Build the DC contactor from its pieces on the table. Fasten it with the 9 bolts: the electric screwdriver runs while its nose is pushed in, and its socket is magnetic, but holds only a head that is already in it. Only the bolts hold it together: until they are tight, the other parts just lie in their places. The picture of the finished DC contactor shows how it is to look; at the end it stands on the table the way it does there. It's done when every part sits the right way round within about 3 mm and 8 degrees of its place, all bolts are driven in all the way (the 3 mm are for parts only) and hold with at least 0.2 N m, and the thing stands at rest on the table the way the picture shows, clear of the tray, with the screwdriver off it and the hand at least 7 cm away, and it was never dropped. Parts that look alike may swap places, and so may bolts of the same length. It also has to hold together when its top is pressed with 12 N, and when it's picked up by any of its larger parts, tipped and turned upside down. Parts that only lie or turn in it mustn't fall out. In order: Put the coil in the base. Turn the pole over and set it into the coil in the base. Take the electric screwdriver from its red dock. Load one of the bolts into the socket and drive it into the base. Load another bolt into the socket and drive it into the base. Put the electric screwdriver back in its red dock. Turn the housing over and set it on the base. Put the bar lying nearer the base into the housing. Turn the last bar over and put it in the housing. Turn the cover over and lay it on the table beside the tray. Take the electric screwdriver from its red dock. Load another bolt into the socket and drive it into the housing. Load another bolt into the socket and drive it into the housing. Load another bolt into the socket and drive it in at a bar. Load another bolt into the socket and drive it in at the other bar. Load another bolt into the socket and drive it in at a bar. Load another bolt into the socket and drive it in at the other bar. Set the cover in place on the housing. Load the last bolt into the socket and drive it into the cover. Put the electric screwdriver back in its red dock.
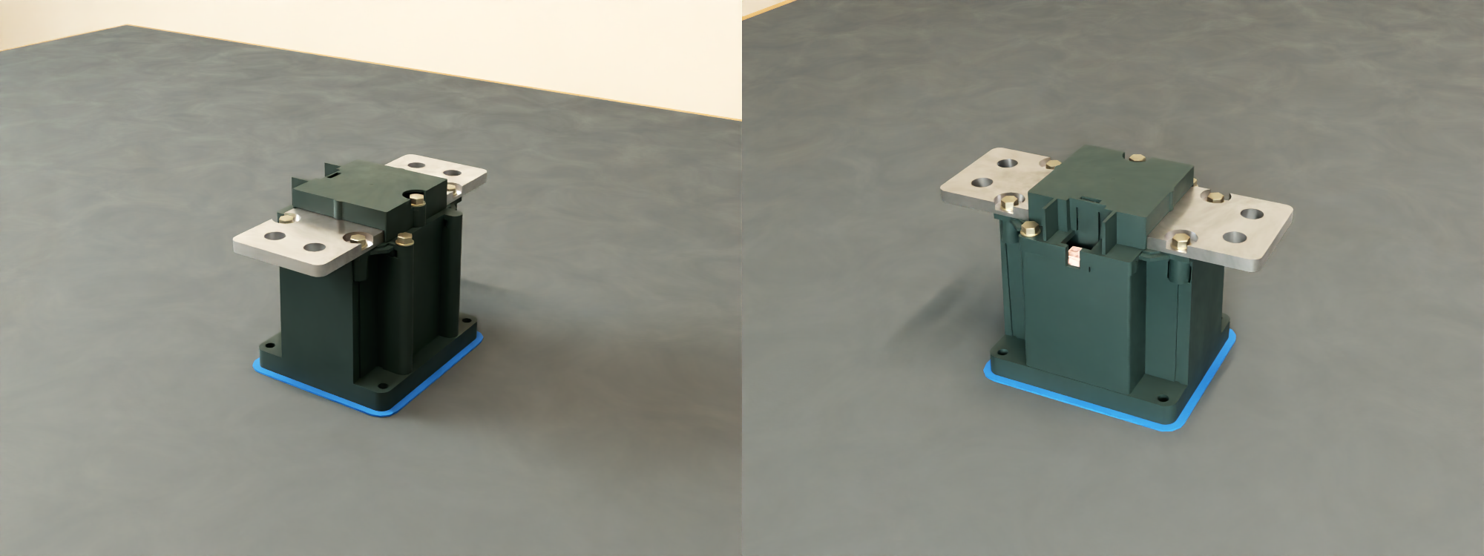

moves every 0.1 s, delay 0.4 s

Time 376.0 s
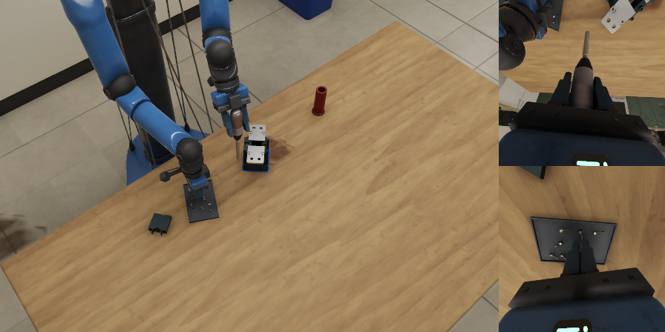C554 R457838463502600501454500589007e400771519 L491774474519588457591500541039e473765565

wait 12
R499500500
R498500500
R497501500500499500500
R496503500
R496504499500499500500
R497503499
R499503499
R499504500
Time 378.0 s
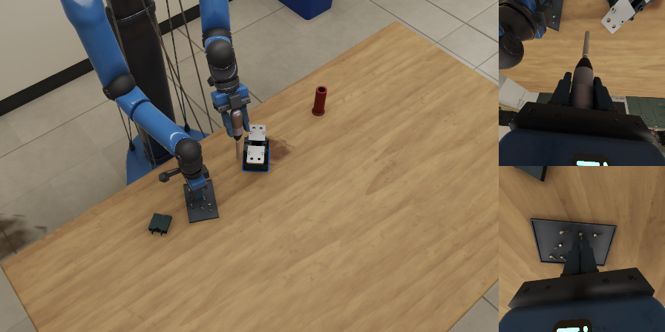C554 R456839463502600501454500589007e399771519 L491774474519588457591500541039e473765565

R500503500
R499502500
hold
R498500500
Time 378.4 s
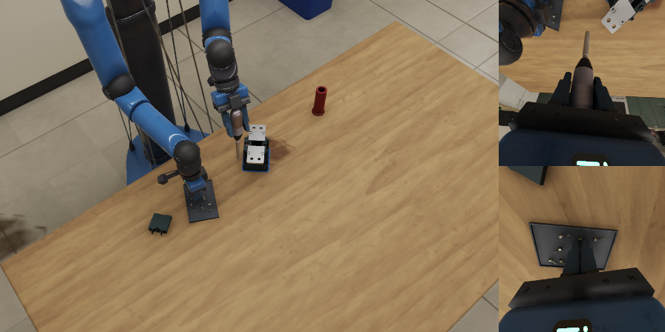C554 R455841463502600502453499588007e399771519 L491774474519588457591500541039e473765565

R498500500
R498500500
R498500499500500500493
hold
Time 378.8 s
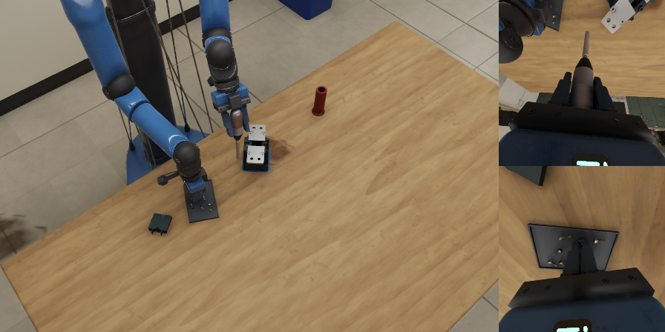C554 R455842463502600501453500588007e399771519 L491774474519588457591500541039e473765565

hold
hold
hold
hold
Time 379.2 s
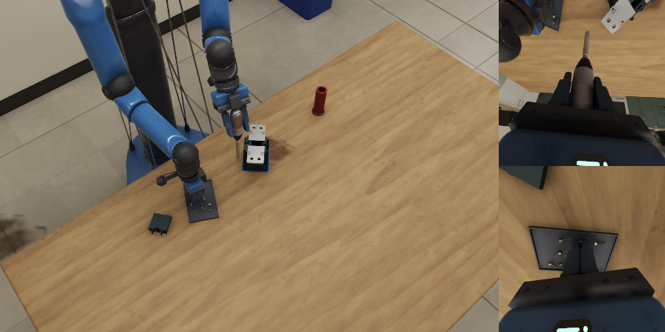C554 R454842462502600502453499588007e399771519 L491774474519588457591500541039e473765565

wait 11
R500499501 L498498499
R500497501 L494498497
R500492501 L489499493
R499484500 L485501489
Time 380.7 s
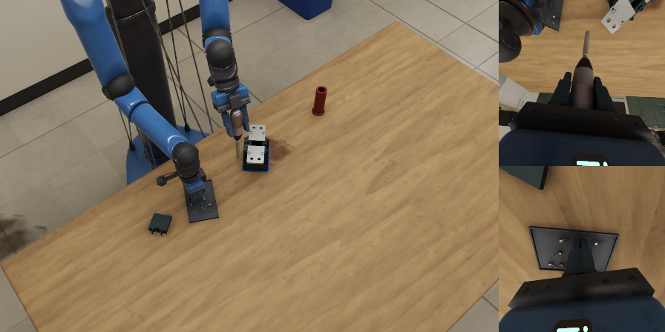C554 R454842462502600501453499588003e399771519 L491774474519588457591500541039e473765565

R500480501501502499500 L485503489
R501479502502507497500 L487504491
R504483502505513495500 L491505494
R507489502508520492500 L496506498
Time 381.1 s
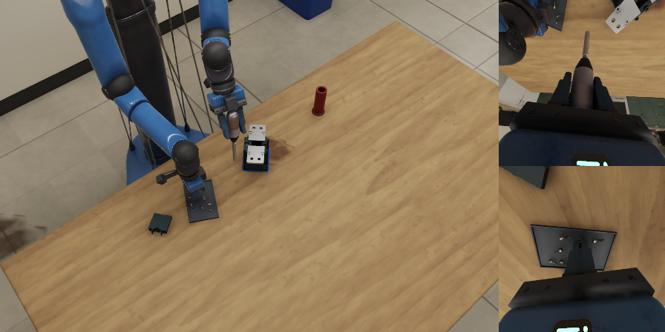C554 R454839462502600501453500588003e398771520 L488774471519588457591500541039e472765564

R508494503510524491500 L500506500
R508497503511527491500 L501504501
R509498503513528491500 L500501501
R509498503514527491500
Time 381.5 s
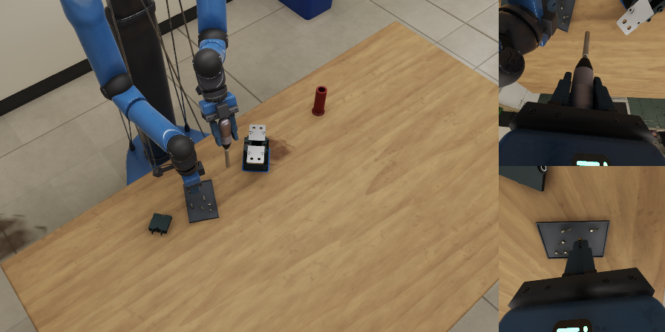C554 R455831463509599506467497594003e397771520 L483776467519588457591500541039e470764562

R508497503515527492500
R508497503517527493500
R509497503518526494500
R509497503519525494500
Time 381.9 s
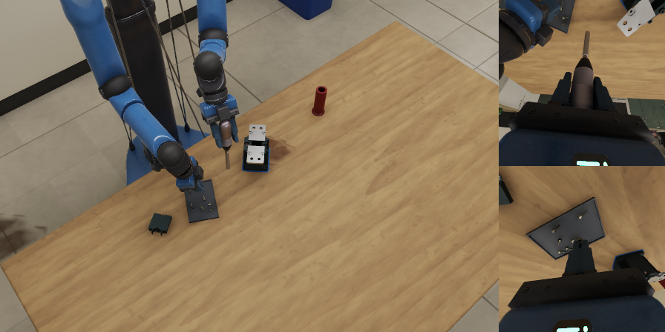C554 R459830464527595517506481598003e396771519 L483778468519588457591500541039e470764563

R508497502520525495500
R508497502520524496500
R508497502521523496500
R508496502523523496500
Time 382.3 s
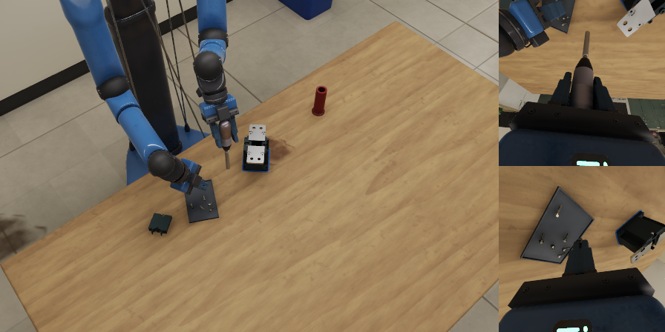C554 R463829465545585526541454579003e395771518 L483778468519588457591500541039e470764563

R507496502524522497500
R507496502524520498500
R507496502525519498500
R506496501525519498500
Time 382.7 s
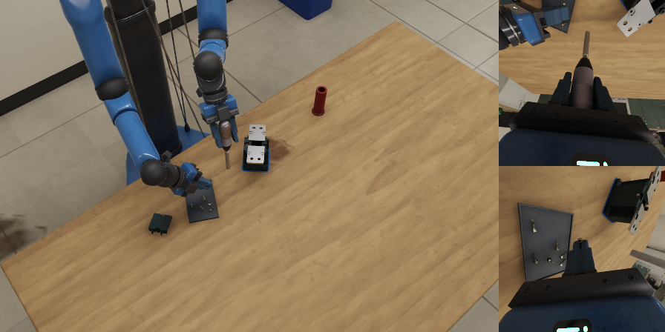C554 R466828466562572532560431541003e394771517 L483778468519588457591500541039e470764563

R506496501526519498500
R507496502527518498500
R507496501527516498500
R506495500528515499500
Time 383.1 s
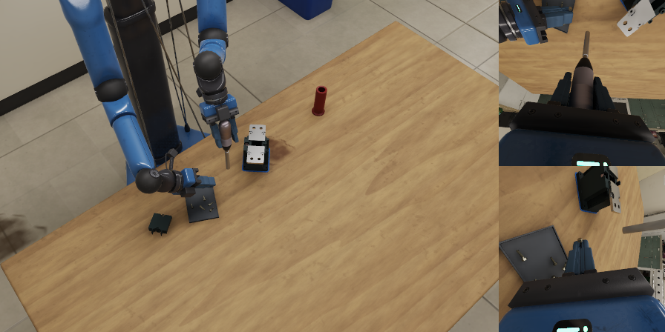C554 R469826467575556536563422492003e394771516 L483778468519588457591500541039e470764563

R506495500529514499500
R506496500529514499500
R506496500529513499500
R506496501529512499500
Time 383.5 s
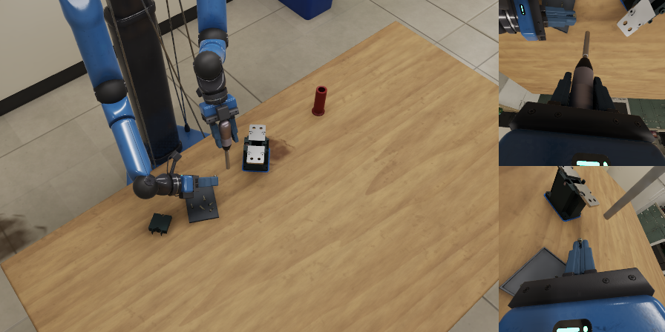C554 R472825467585539534552435445003e394771515 L483778468519588457591500541039e470764563

R507496502527511498500
R508496503524509498500
R509495505517506499500
R510495508510503500500
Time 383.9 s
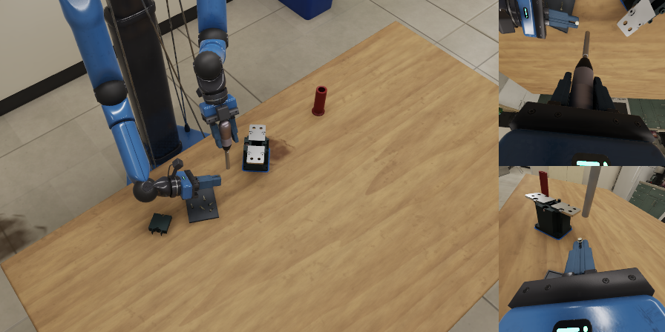C554 R475823467593523530536468413003e394770513 L483778468519588457591500541039e470764563

R510495508505501500500
R507496506
R504498504
hold
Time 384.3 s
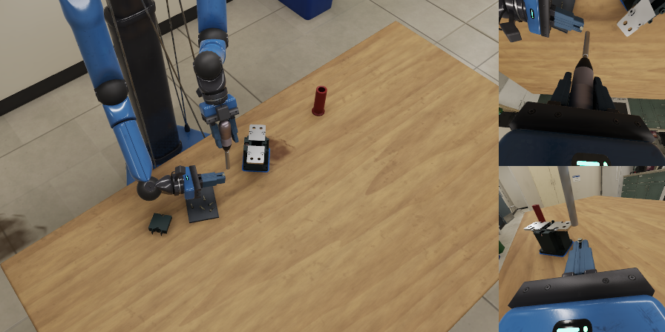C554 R479821469596513525525497403003e394771514 L483778468519588457591500541039e470764563

hold
hold
hold
hold
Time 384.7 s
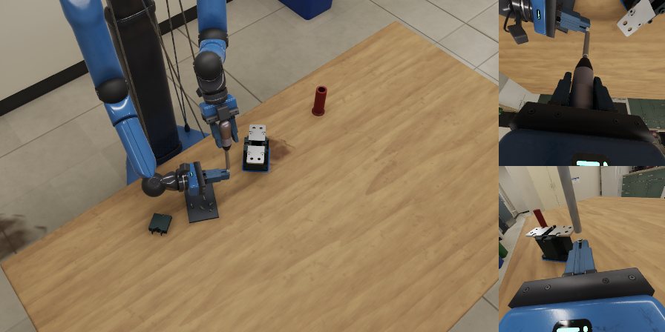C554 R482820471596512524525500403003e394771516 L483778468519588457591500541039e470764563

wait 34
L499500501
L499503501
L499504501
R500499500 L499504501
L499503501
L499502501
hold
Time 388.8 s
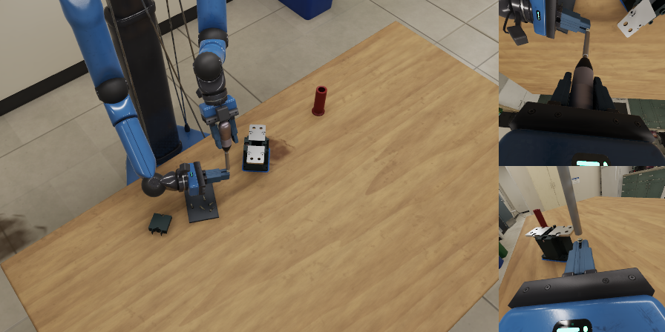C554 R482820471596512524525500403003e394771516 L483779468519588457591500541039e470765563

L500500501
L500501501
L500501500
hold
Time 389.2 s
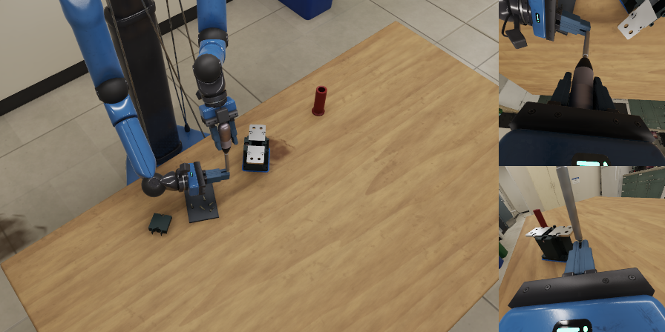C554 R482820471596512524525500403003e394771516 L482781468519588457591500541039e470765564

L499501500
hold
hold
hold
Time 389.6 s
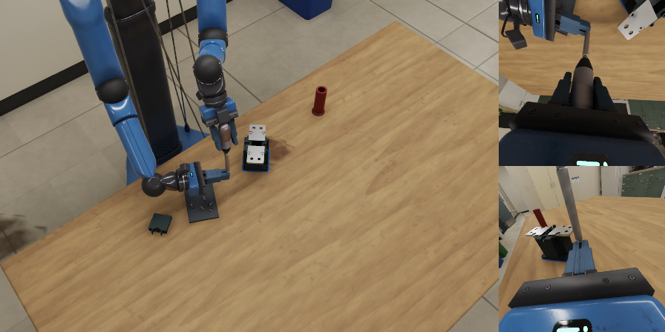C554 R482820471596512524525500403003e394771516 L482781468519588457591500541039e470765564

hold
L500501501
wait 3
L500502500
L500504500
L500504500
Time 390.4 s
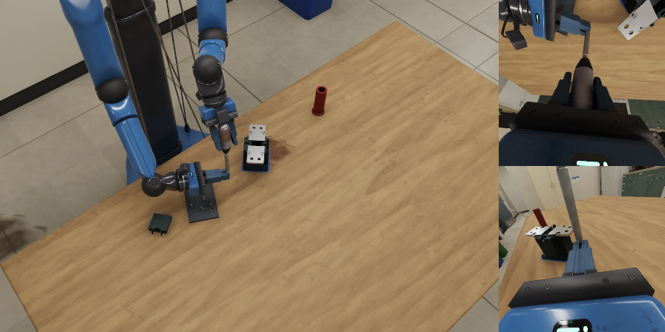C554 R482820471596512524525500403003e394771516 L482781468519588457591500541039e470765565

L499505501
L499505501
hold
hold
hold
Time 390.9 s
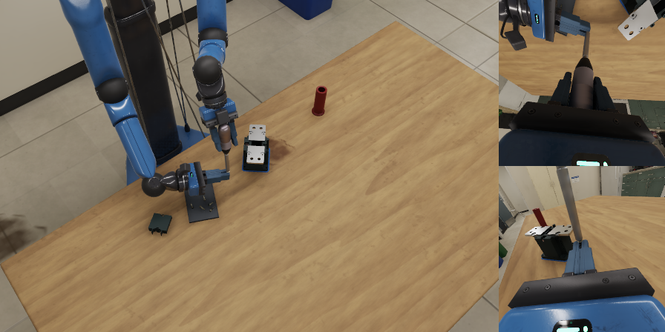C554 R482821471596512524525500403003e394771516 L482782468519588457591500541039e470765565

L499501500
L499500500
L500499501
L500499501
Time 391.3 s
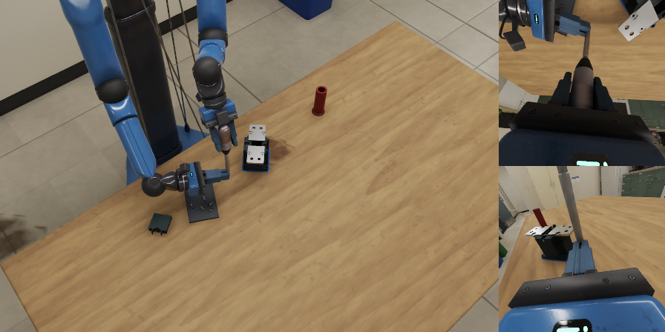C554 R482820471596512524525499403003e394771517 L482783468520588457591500541039e469765565

hold
hold
hold
hold
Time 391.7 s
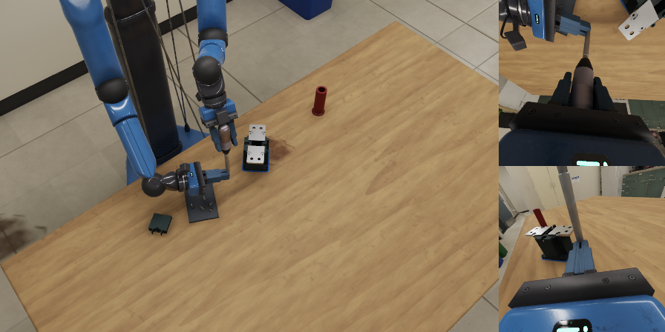C554 R482820471596512524525499403002e394771516 L482782468519588457591500541039e469765565

hold
hold
hold
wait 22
R500499500500500500514
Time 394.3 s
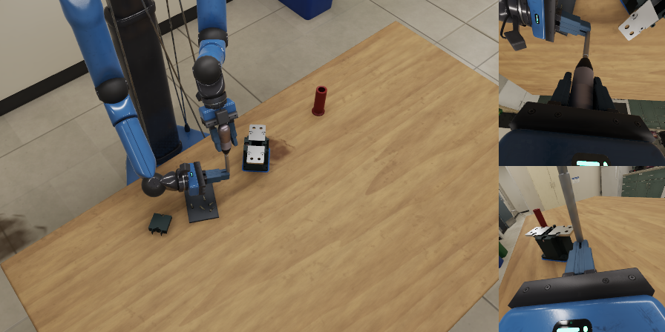C554 R482820471596512524525500403002e394771516 L482782468519588457591500541039e470765565

R500499500500500500509
hold
hold
R499499501
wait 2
R497499500 L500497500
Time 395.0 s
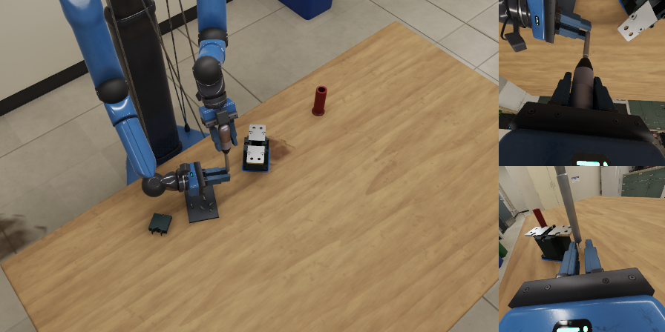C554 R482820471596512524525499403011e394771516 L482782468519588457591500541039e470765565

R494499499 L500494501
R490499498498500499500 L503489503
R487499498494499499500 L507486506
R488500499486496500500 L516488513
R491501499479494500500 L525491520
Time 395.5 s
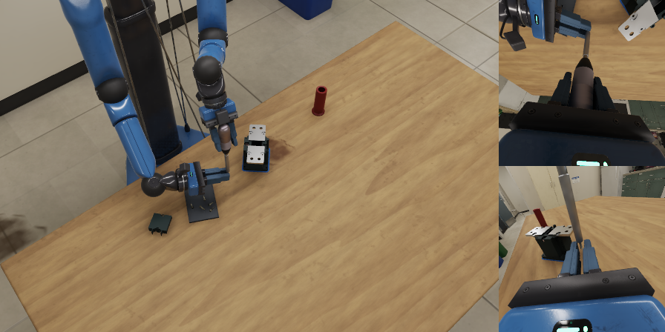C554 R481820471596512525525499403011e394771517 L482782468519588457591500541039e470765565

R495502500474491499500 L533495527
R497502501471490499500 L538497531
R498502501470489499500 L539497531
R497503502469488498500 L537498530
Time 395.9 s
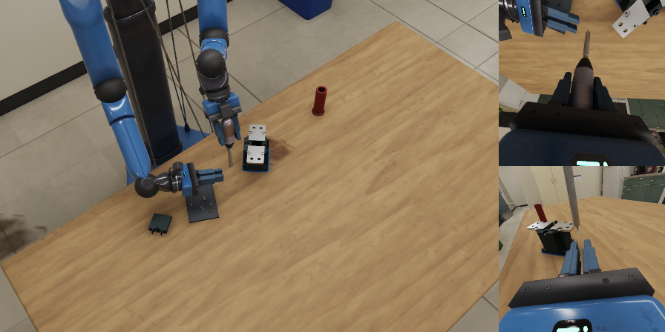C554 R476820469596514525527488404011e392771518 L486778471519588457591500541039e471766565

R497503500470487498500 L532502526
R496503500470487498500 L526506520
R497503500471486498500 L515510512
R497503501471485498500 L506513505
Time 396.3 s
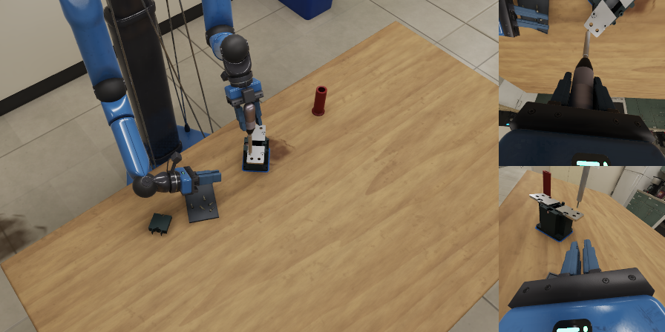C554 R474821470592525531540450423011e392771517 L502776484519588457591501540039e475768574

R497503500471484498500 L501511502
R496503501472483498500 L499507500
R496503500473482497500
R496503500474482498503
